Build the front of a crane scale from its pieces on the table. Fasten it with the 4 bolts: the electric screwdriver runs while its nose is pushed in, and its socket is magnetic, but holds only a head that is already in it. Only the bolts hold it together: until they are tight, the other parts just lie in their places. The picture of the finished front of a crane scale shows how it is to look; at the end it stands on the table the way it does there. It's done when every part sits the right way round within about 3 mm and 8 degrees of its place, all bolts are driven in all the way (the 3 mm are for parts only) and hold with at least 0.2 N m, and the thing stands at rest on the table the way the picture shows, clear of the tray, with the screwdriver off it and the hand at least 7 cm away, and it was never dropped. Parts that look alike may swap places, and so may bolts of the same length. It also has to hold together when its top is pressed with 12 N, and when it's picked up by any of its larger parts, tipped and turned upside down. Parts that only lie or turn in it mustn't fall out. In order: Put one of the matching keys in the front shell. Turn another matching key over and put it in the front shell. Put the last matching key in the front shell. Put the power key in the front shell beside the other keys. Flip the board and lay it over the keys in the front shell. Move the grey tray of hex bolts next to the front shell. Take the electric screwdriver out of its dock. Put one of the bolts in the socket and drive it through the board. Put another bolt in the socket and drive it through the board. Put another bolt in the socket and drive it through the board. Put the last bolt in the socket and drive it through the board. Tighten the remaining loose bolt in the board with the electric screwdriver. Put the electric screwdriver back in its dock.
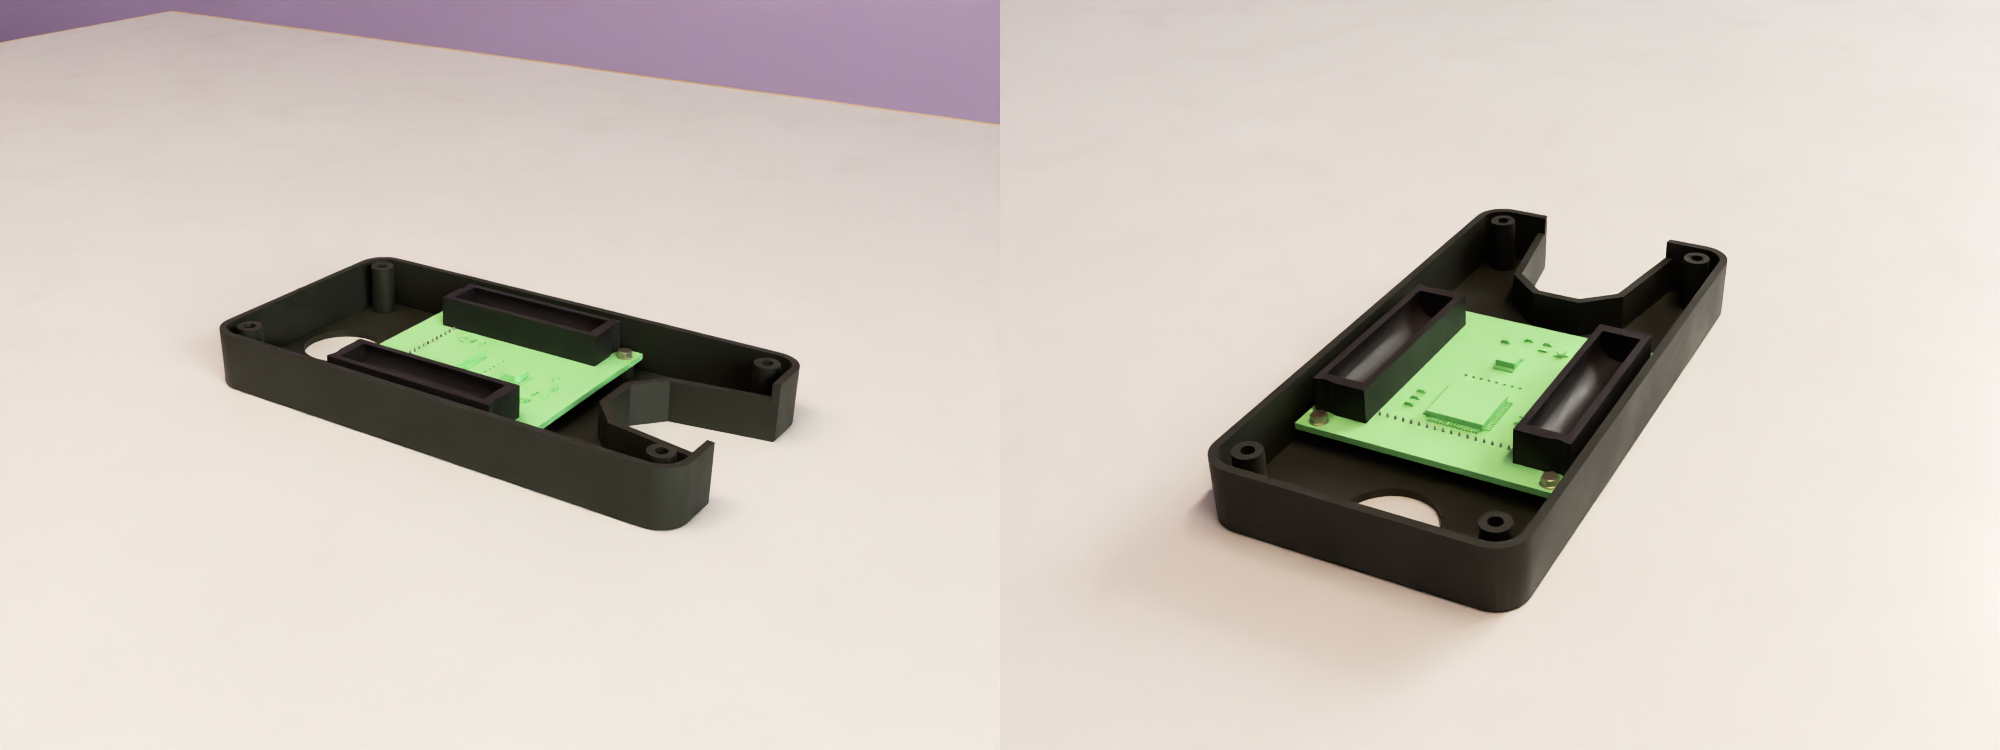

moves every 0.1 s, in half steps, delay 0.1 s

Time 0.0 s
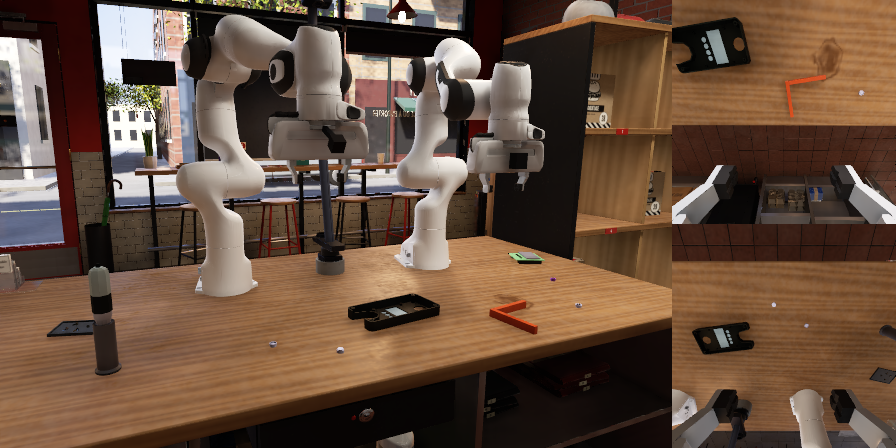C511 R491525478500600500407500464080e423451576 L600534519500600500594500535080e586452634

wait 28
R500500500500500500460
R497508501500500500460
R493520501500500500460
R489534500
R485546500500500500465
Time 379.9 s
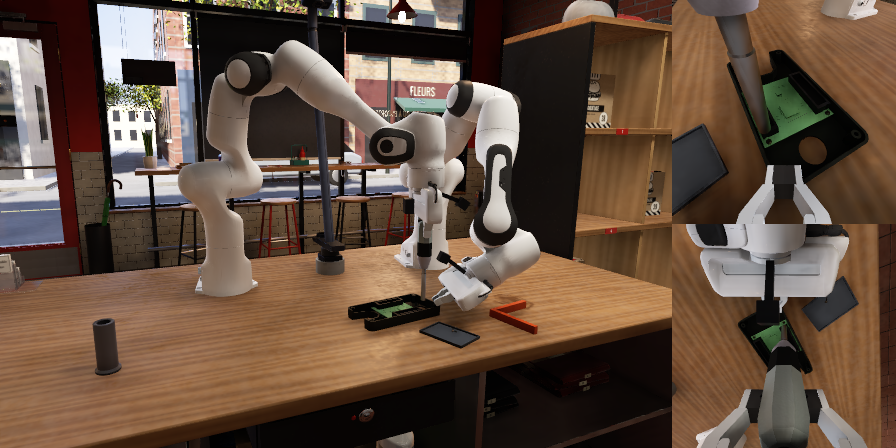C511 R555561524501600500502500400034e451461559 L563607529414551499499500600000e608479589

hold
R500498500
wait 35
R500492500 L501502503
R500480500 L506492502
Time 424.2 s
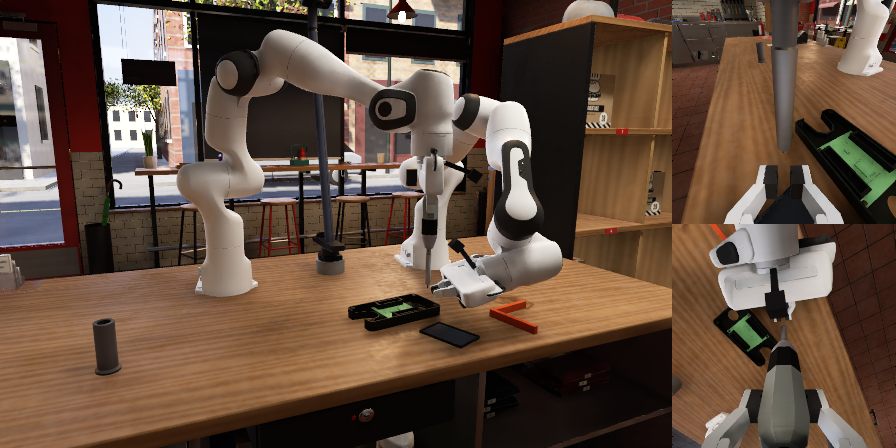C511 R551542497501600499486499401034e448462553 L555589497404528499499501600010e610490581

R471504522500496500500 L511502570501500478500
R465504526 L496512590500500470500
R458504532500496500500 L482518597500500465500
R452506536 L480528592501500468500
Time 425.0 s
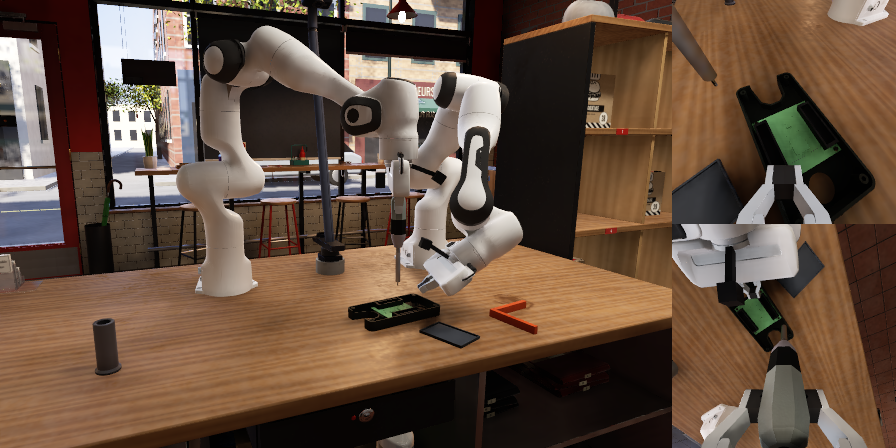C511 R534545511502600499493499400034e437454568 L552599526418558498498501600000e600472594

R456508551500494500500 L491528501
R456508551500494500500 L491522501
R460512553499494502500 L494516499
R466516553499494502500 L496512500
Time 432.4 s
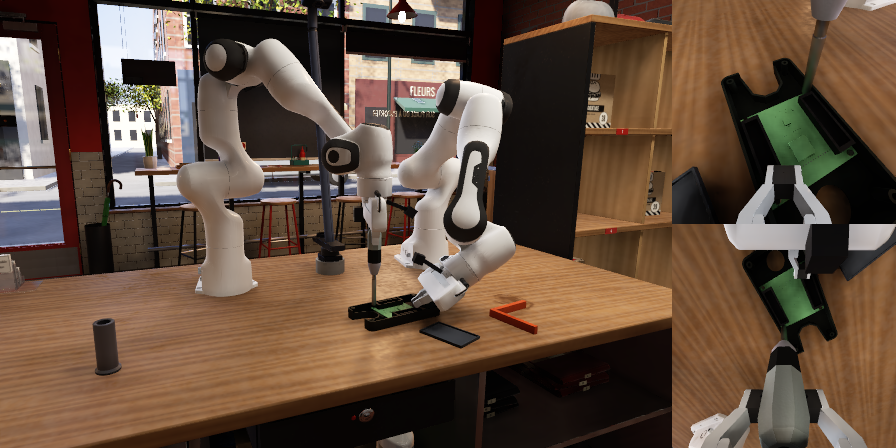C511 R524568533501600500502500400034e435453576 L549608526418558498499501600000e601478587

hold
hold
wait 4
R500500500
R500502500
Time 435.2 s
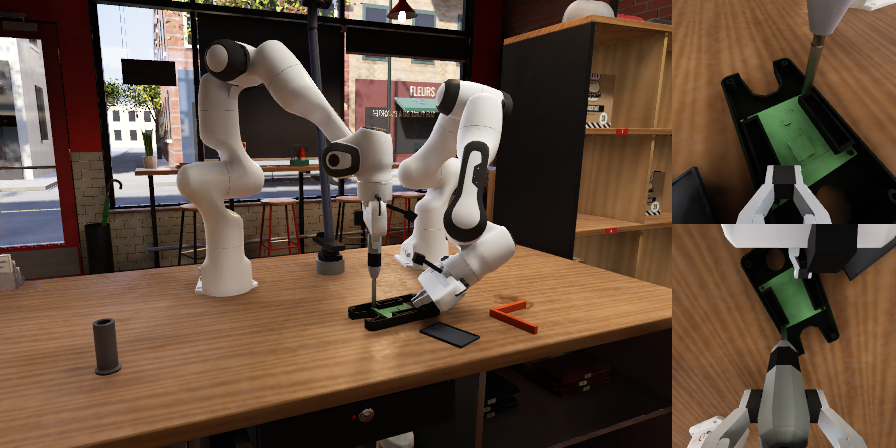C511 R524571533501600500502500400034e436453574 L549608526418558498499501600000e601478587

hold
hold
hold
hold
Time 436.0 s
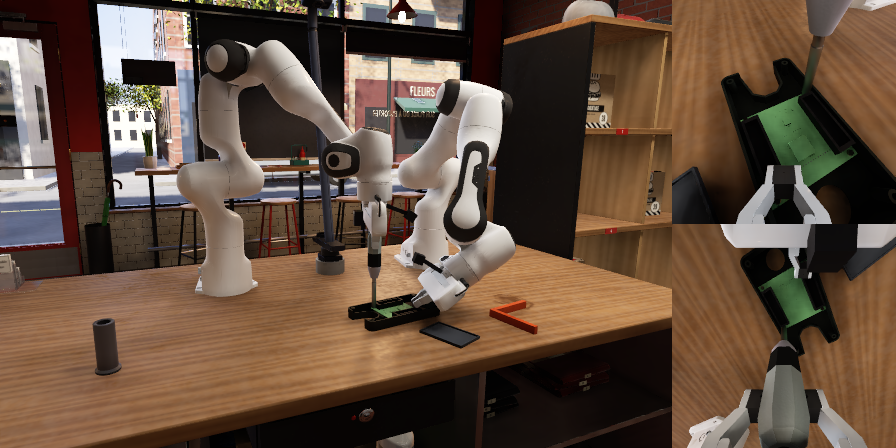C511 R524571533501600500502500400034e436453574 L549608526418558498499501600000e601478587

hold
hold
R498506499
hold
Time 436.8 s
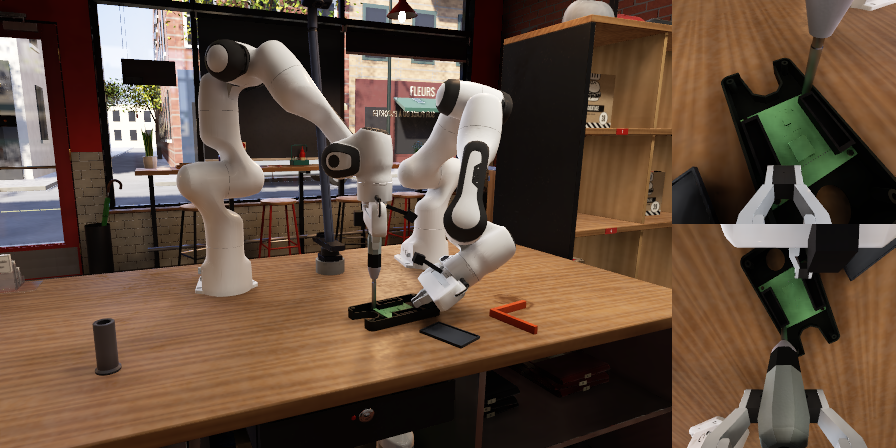C511 R524571533501600500502500400034e436453574 L549608526418558498499501600000e601478587

hold
R500500500
R500496500
R497494501
R497492501
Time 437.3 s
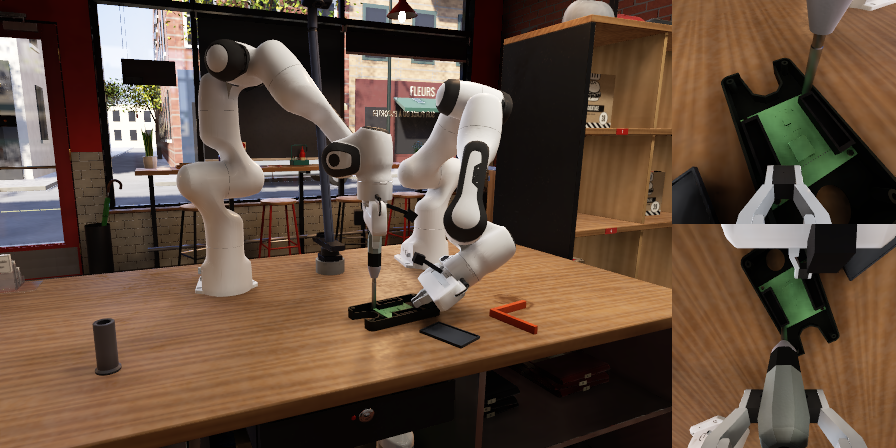C511 R524570533501600500502500400034e436453574 L549608526418558498499501600000e601478587

R500488500
R501482498
R501478498
R500478500
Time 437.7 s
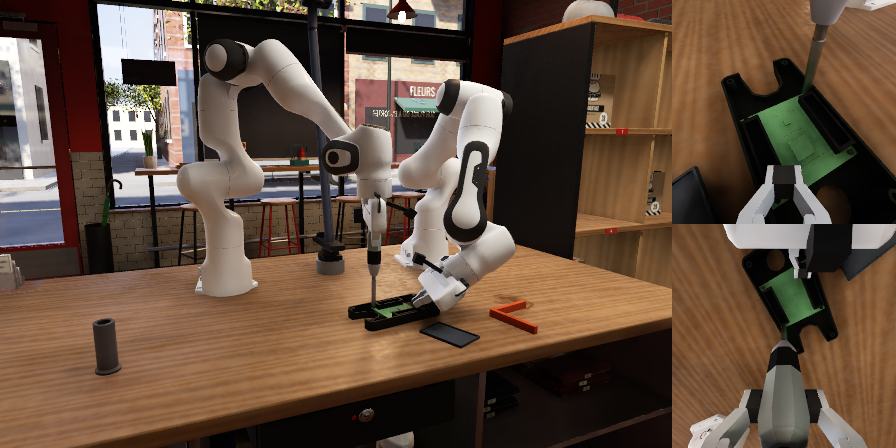C511 R524568533501600500502500400034e435453575 L549608526418558498499501600000e601478587

R499478502
R501474498
R505468493
R512466481
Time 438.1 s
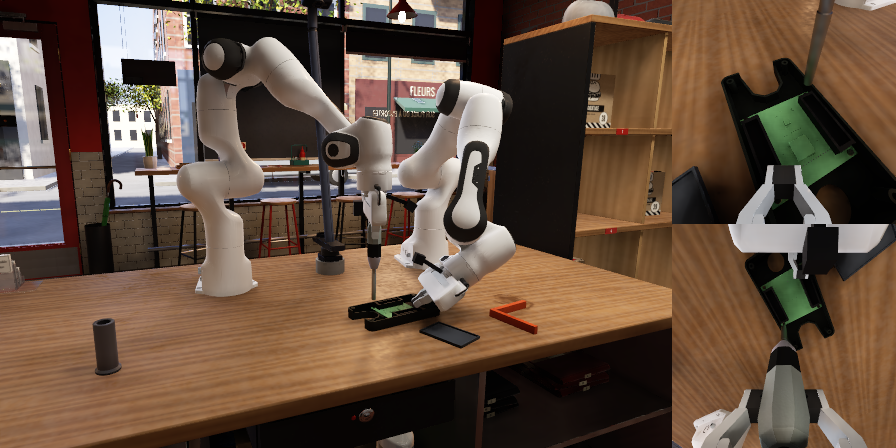C511 R524564533501600500502500400034e433452578 L549608526418558498499501600000e601478587

R524474458
R533488438
R536496431
R535500439
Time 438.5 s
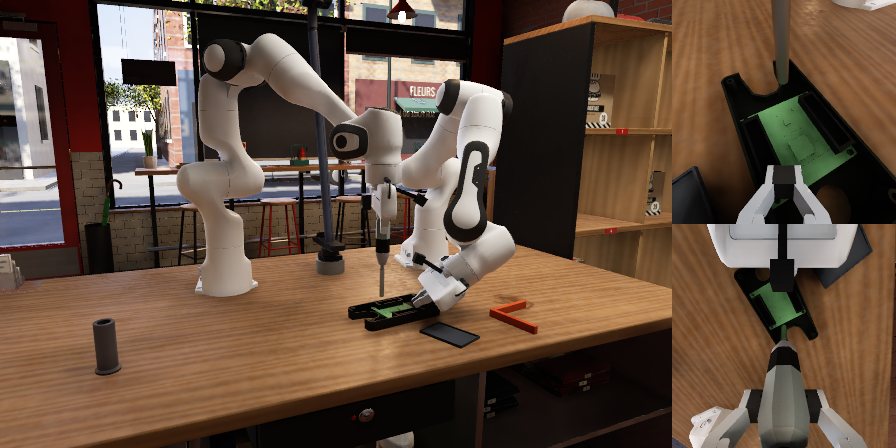C511 R530559523500600500502500400034e435453574 L549608526418558498499501600000e601478587

R525506452
R518512468
R510516482
R505516493
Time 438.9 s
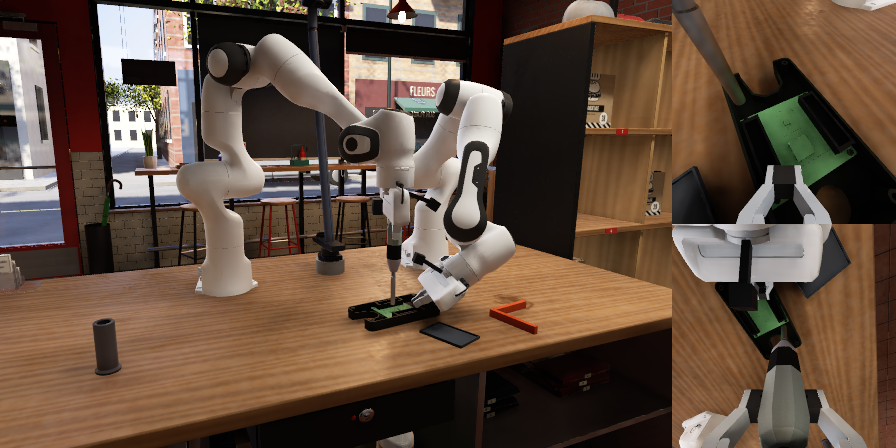C511 R534561514501600500502500400034e440456564 L549608526418558498499501600000e601478587

R501514498
R500508500
hold
hold
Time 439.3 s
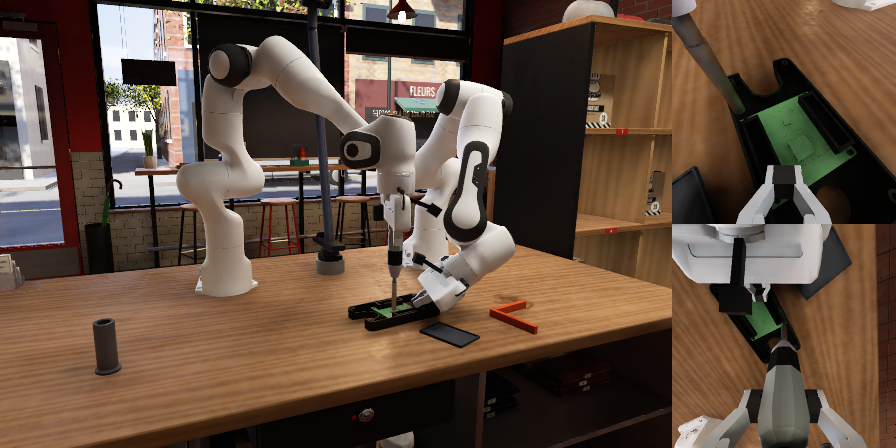C511 R535564513501600500502500400034e442457562 L549608526418558498499501600000e601478587

R500498500
hold
Re505500509
hold
hold
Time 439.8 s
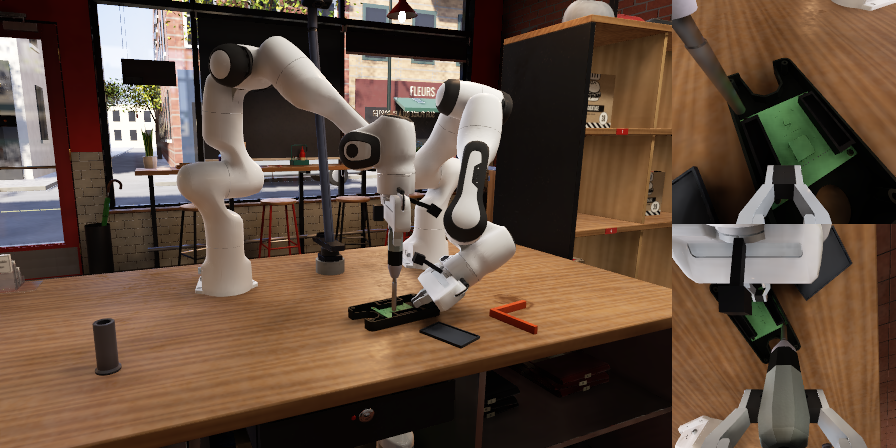C511 R535564513501600500502500400034e442457563 L549608526418558498499501600000e601478587

R500498500
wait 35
R500500500
R500508500
R498512499
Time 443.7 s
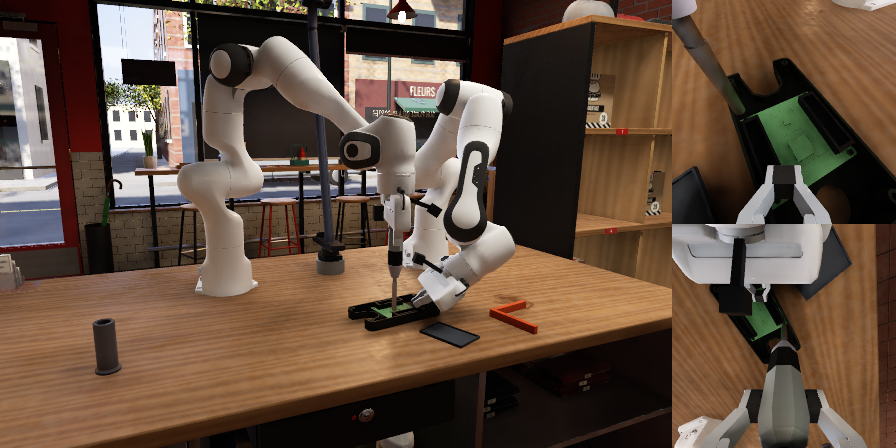C511 R535564513501600500502500400034e442457563 L549608526418558498499501600000e601478587

R498512499
R501506498
R500506500
R502504501
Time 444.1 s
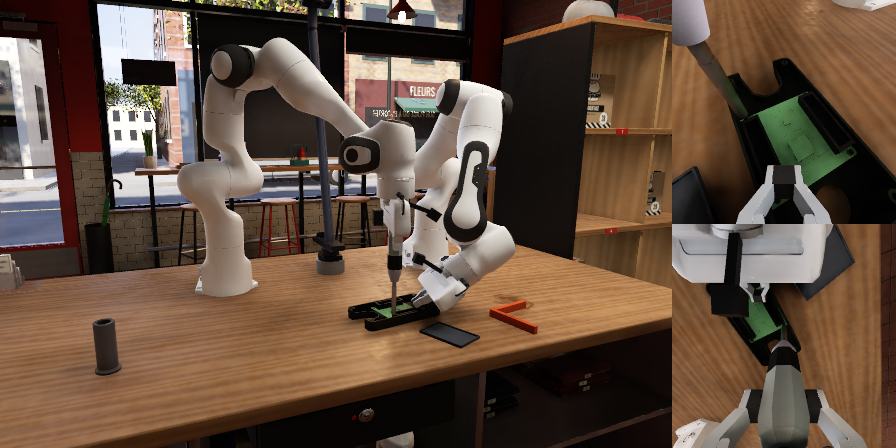C511 R535567513501600500502500400034e443457562 L549608526418558498499501600000e601478587

R502504501
R502504501
R500504500
R499504502
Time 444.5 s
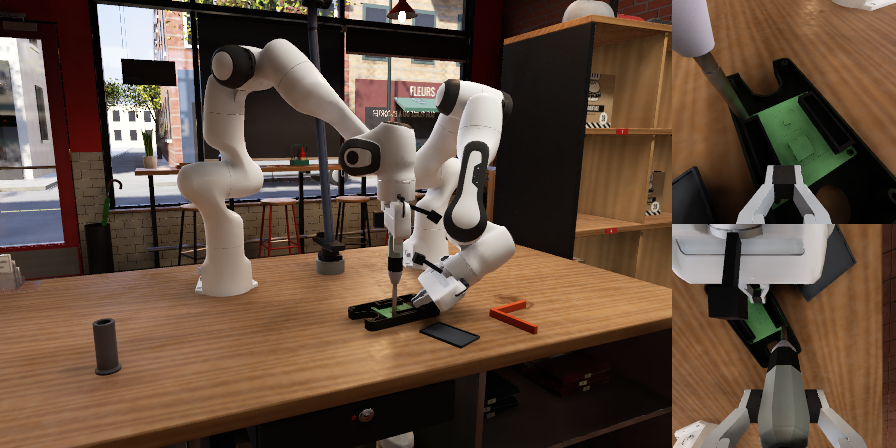C511 R535568513501600500502500400034e444458561 L549608526418558498499501600000e601478587

R500504500
R502504501
R502504501
R504502502
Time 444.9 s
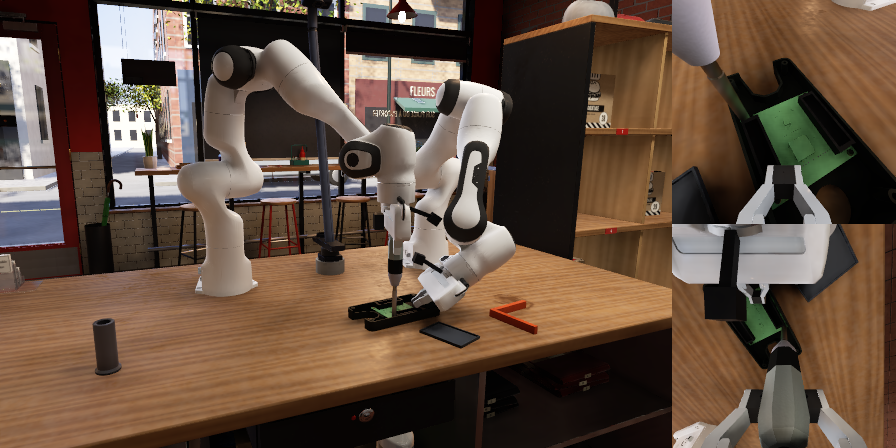C511 R535569513501600500502500400034e444458561 L549608526418558498499501600000e601478587

R501502503
R498502504
R495502502
R494502499
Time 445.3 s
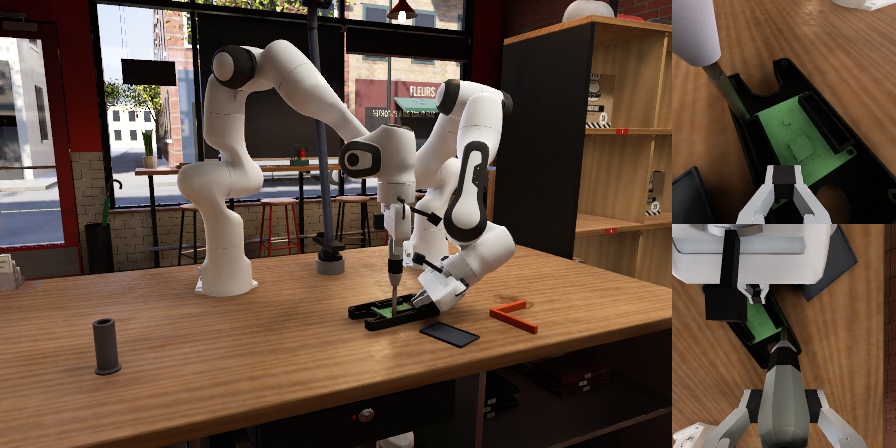C511 R535569514501600499502499400034e444458561 L549608526418558498499501600000e601478587

R495502496
R501502494
R504502495
R507502499
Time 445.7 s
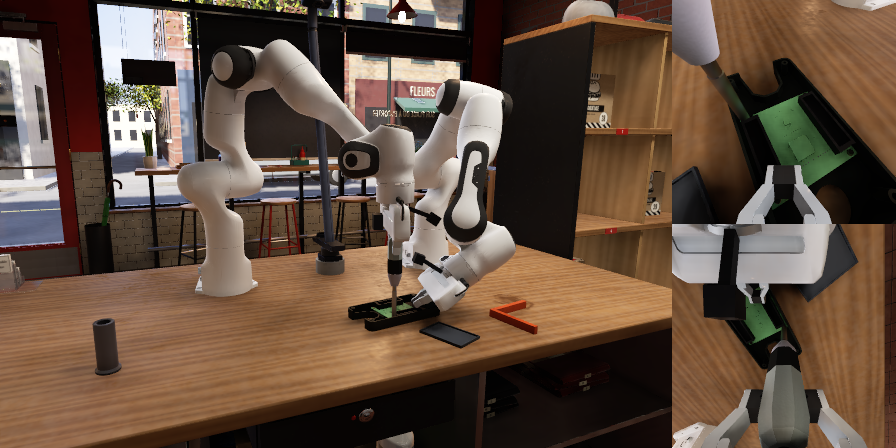C511 R535569513501600500502500400034e444458561 L549608526418558498499501600000e601478587

R506502502
R503502503
R499500502
R497500501
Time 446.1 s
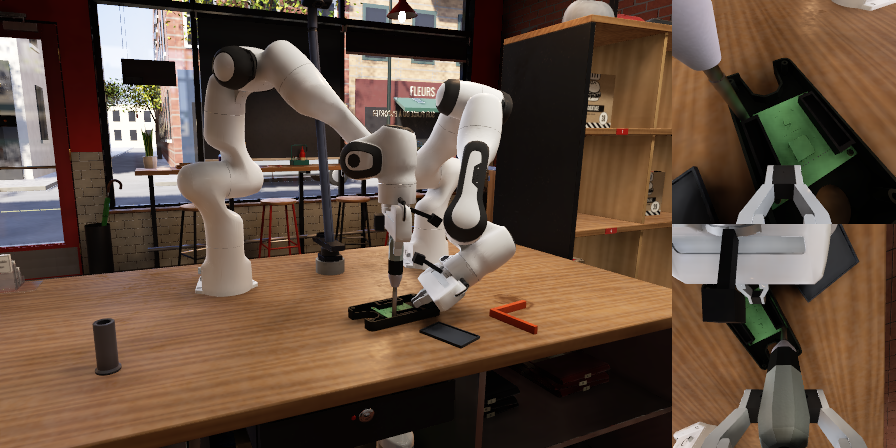C511 R535570513500600500502500400034e445459560 L549608526418558498499501600000e601478587

R498504499
R498506499
R500508500
hold
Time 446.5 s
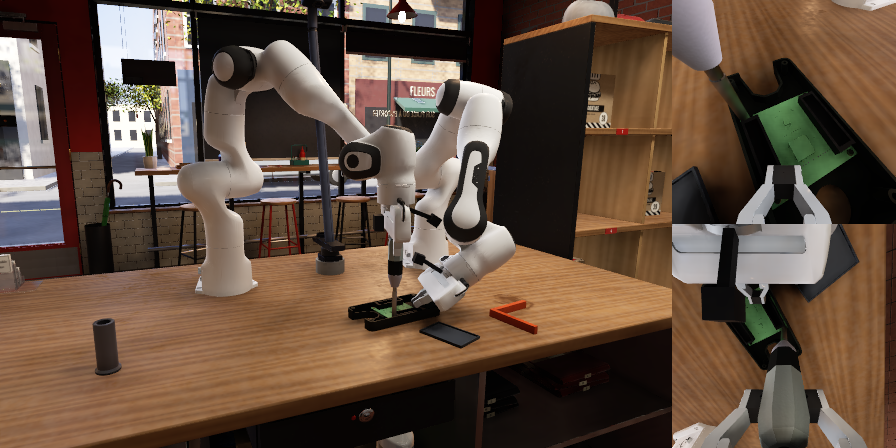C511 R535570513501600500502500400034e444458561 L549608526418558498499501600000e601478587

R500508500
hold
hold
hold
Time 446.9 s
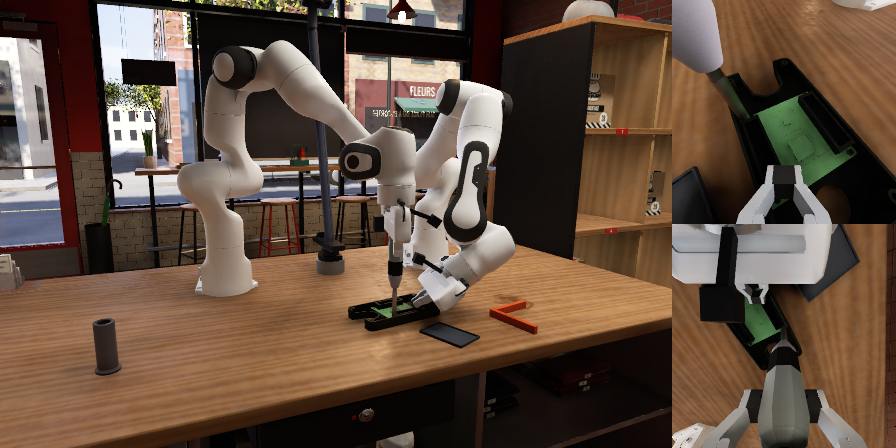C511 R535571513501600500502500400034e445459560 L549608526418558498499501600000e601478587

hold
hold
hold
hold
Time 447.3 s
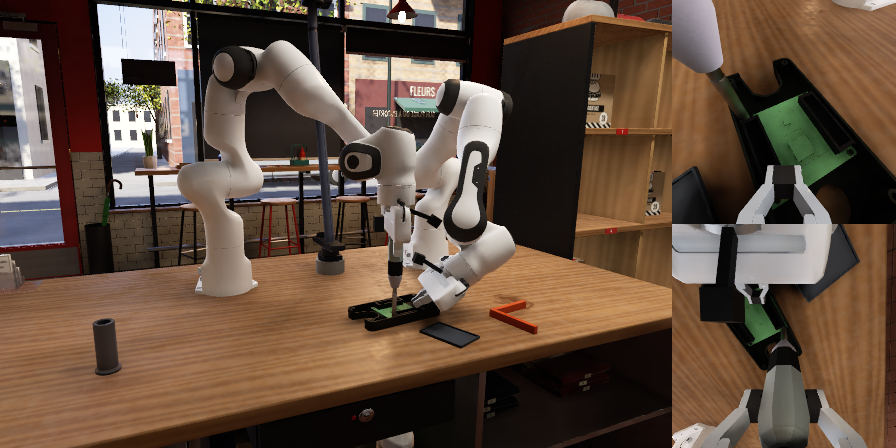C511 R535571513501600500502500400034e445459560 L549608526418558498499501600000e601478587

R499508502
hold
hold
hold
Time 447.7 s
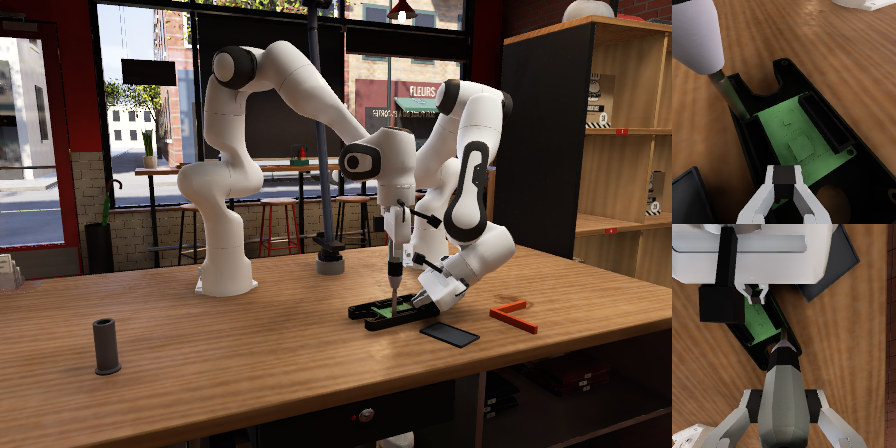C511 R535571513501600499502499400034e445459560 L549608526418558498499501600000e601478587

hold
hold
hold
hold
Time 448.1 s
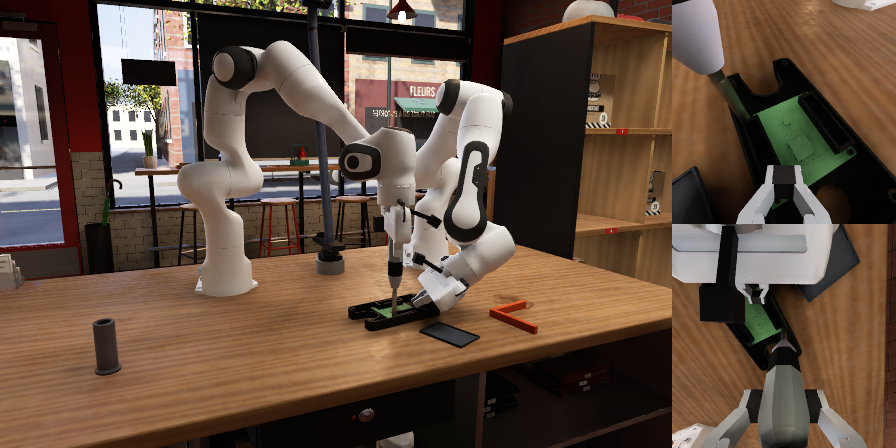C511 R535571513501600499503499400034e445459560 L549608526418558498499501600000e601478587

hold
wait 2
R500504500
R500500500
R500496500
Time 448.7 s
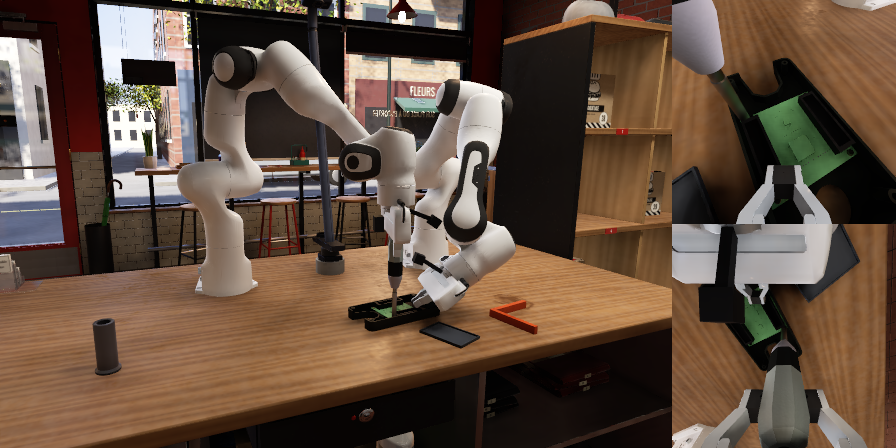C511 R535571513501600499502499400034e445459560 L549608526418558498499501600000e601478587

R499494502
R500492500
R500488500
R500482500
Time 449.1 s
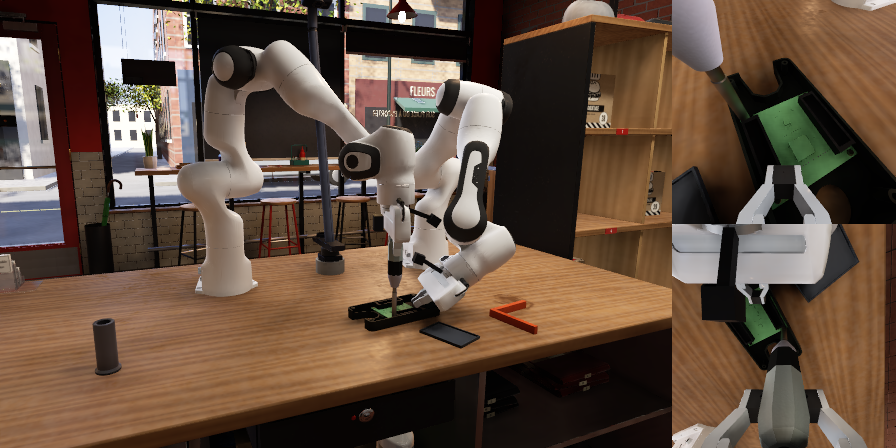C511 R535570514501600499502499400034e444458561 L549608526418558498499501600000e601478587

R500480500
R501480498
R500476500
R500470500
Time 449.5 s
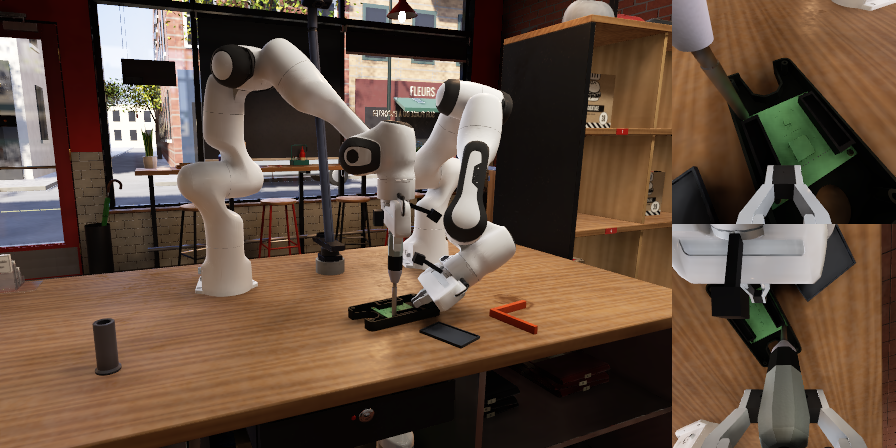C511 R535567514501600500502500400034e443458562 L549608526418558498499501600000e601478587

R500468500
R501474498
R501484498
hold
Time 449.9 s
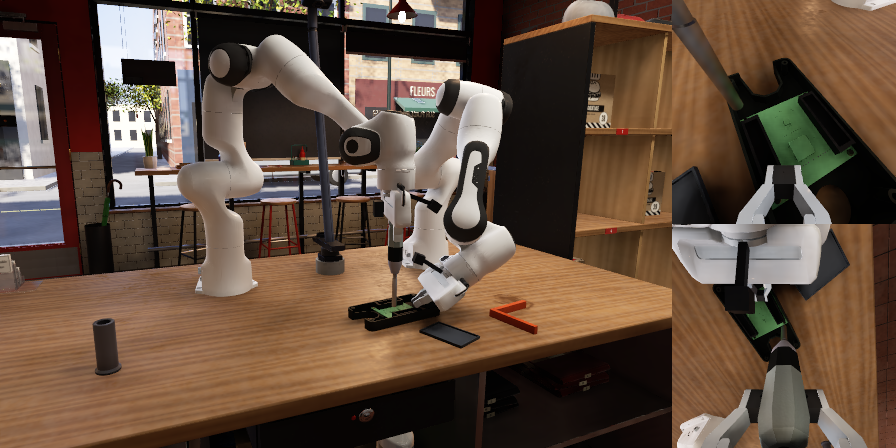C511 R535561514501600500502500400034e441456564 L549608526418558498499501600000e601478587

hold
hold
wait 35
R500494500 L501506503
R499482502 L503496503
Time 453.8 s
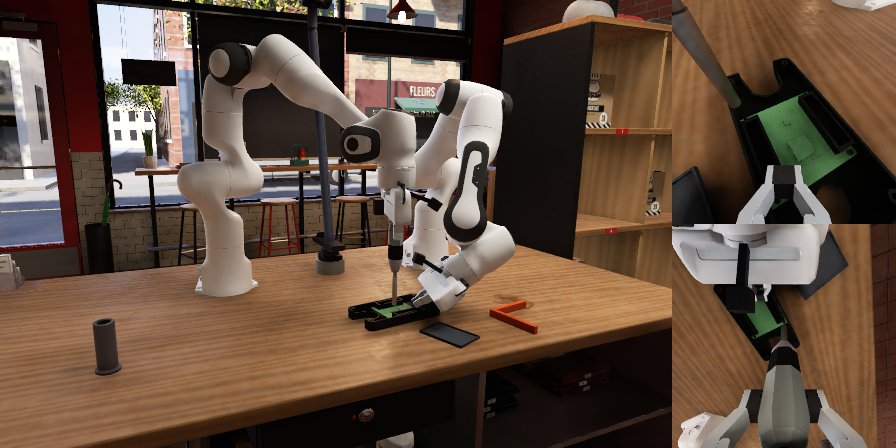C511 R535561513501600500502500400034e441456565 L549608526418558498499501600000e601478587

R497468501 L507482503
R489454495 L513462499
R469452487 L522448499
R439458474 L539436501
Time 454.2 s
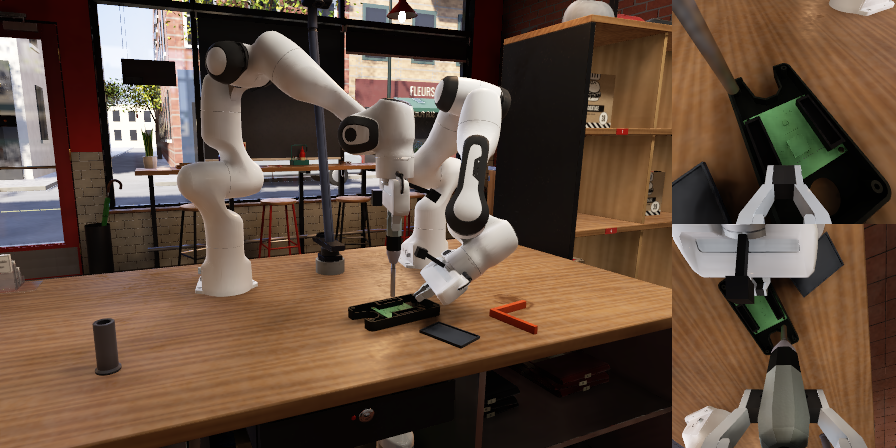C511 R533554513501600500502500400034e439455567 L551602526419558498498501600000e600475590

R414470467500502500500 L557436505500500500530
R405474464 L576448506
R405478464 L586464507
R402480465 L593472507
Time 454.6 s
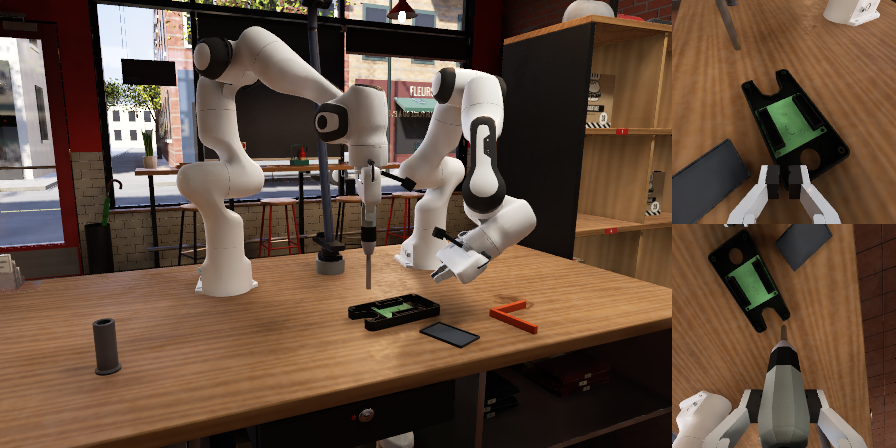C511 R515548506502600500502500400034e430452575 L564590527419558498498501600015e600467600

R399480467 L591474506
R397480467 L593476507
R398484465 L593480507
R398484465 L587480505
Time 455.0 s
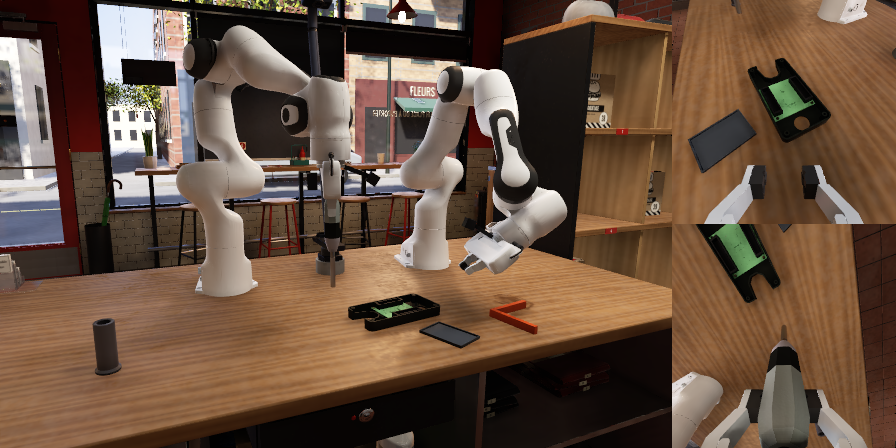C511 R494544499501600500502500400034e421451584 L584585529419558498498501600030e604465605

R399482466 L572482505
R400482464499502502500 L556486502
R400486464 L542492503
R398486463 L530496502
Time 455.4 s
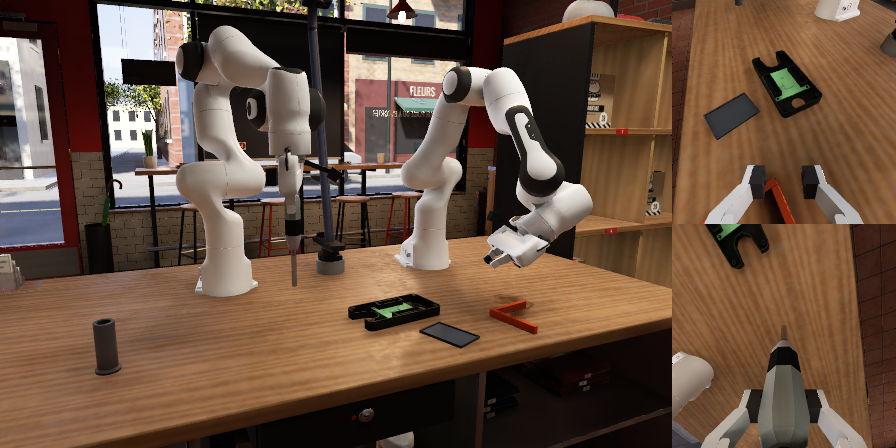C511 R473541492501600500501500400034e416451589 L598582529419558498498501600030e608464607

R401484462500502500500 L522496501
R401484462
R401482462
R401482462
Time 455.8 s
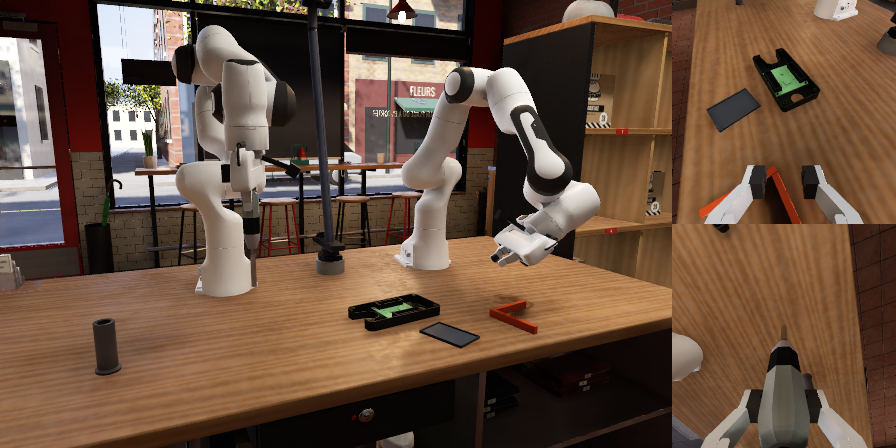C511 R452538484501600500501500400034e412451592 L602581530419558498498501600030e610465607

R400482464499502502500 L500500500
R399482466
R399482466
R399482466
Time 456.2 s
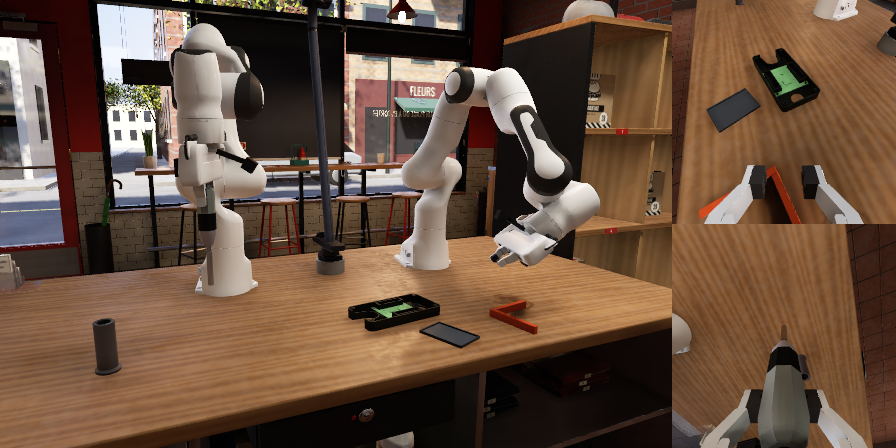C511 R430535477501600500500500400034e411451591 L602581530419558498498501600030e610465607

R401484466500502500500
R399482466
R398482465
R398480465
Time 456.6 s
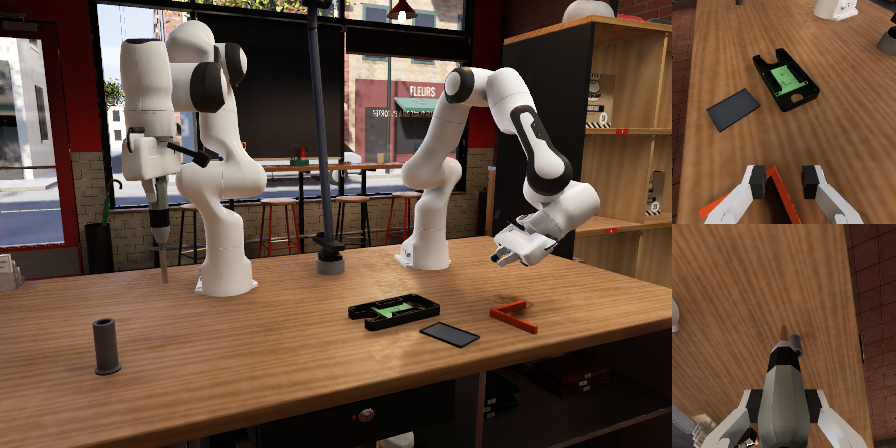C511 R409531469502600500499500400034e410451587 L602581530419558498498501600030e610465607

R402488465
R408508465
R424534470
R455552483499502502500
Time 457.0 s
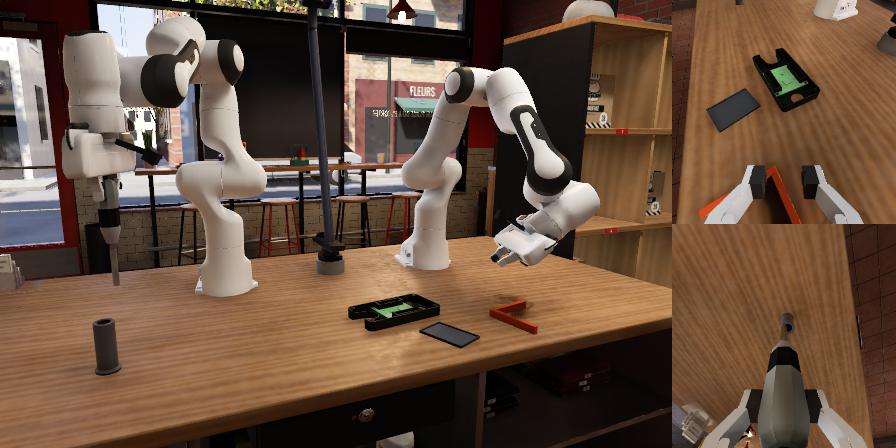C511 R389532462502600500499500400034e410451578 L602581530419558498498501600030e610465607

R483556493
R499548497
R502538501
R502530501
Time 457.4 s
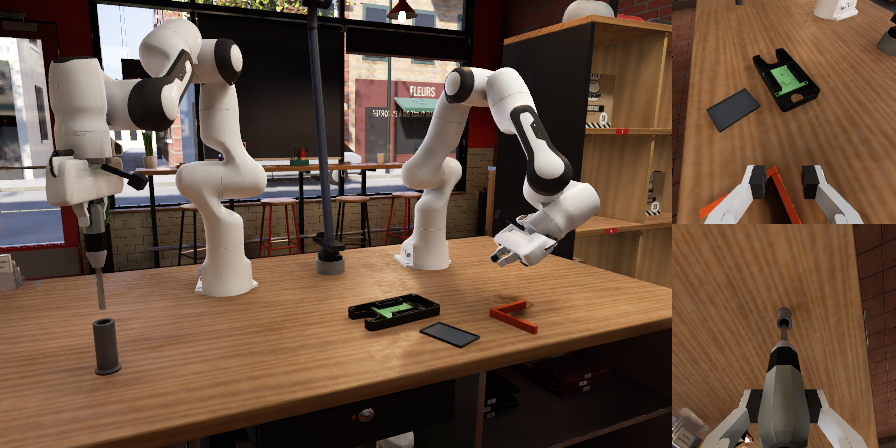C511 R385542461501600500499500400034e410452571 L601581530419558498498501600030e610465607

R500532500
R501542498
R501552498
R500560500
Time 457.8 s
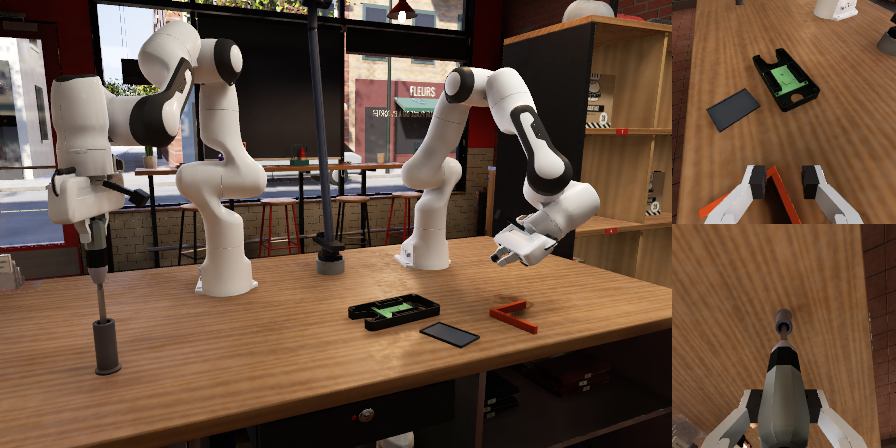C511 R385551460501600500499500400034e411452568 L602581530419558498498501600030e610465607

R500558500
R500552500
R499544502
R499536502
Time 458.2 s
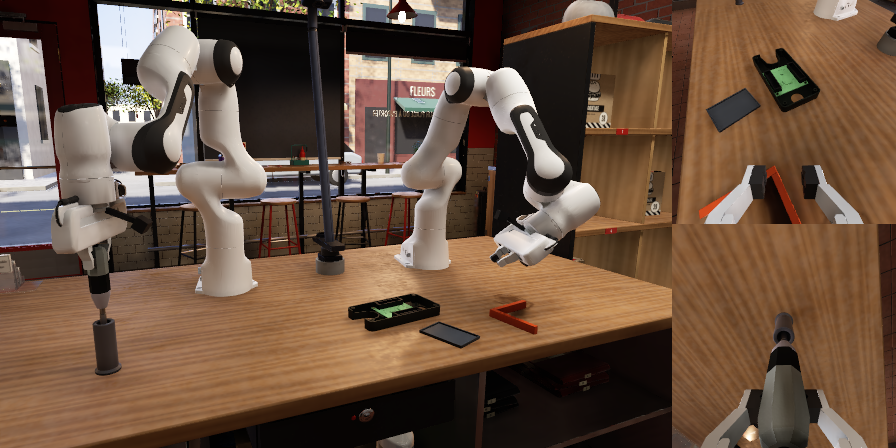C511 R385563460501600500499500400034e412454561 L601581530419558498498501600030e610465607

R500526500
R500518500
R500512500
R500510500
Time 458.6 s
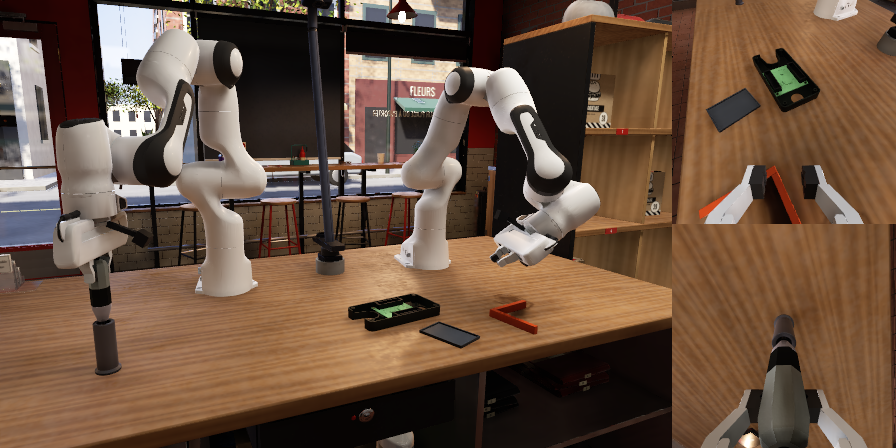C511 R385569460501600500499500400034e413455557 L602581530419558498498501600030e610465607

R500508500
R500506500
R500504500
R500506500
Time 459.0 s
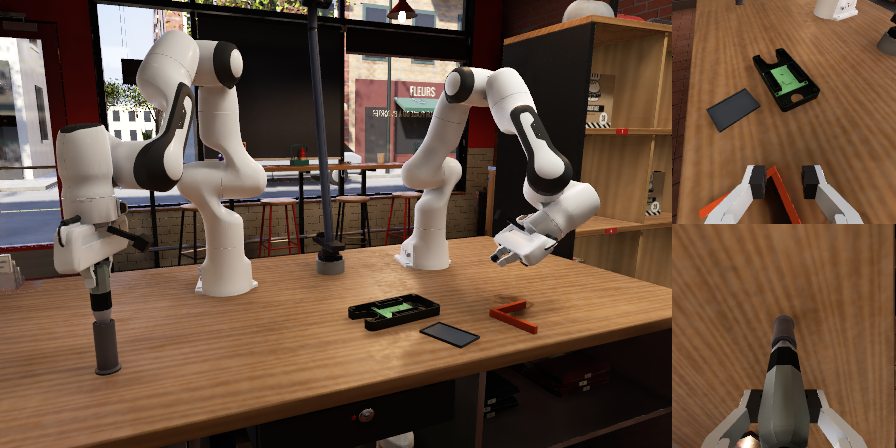C511 R385571460501600500499500400034e413455555 L602581530419558498498501600030e610465607

R500504500
R500502500
R500500500
hold
hold
